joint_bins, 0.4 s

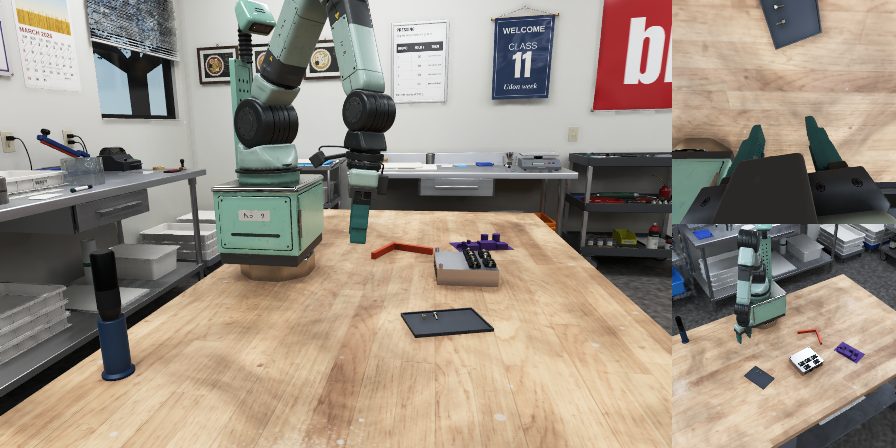R joints 30 29 -10 131 1 25 -51, 256 -256 171, -10 -2 -99, 20 -98 0, 56. Camera 391 -1065 372, -21 95 -22, 98 21 -2

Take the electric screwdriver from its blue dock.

172 120 117 130 136 133 113 151
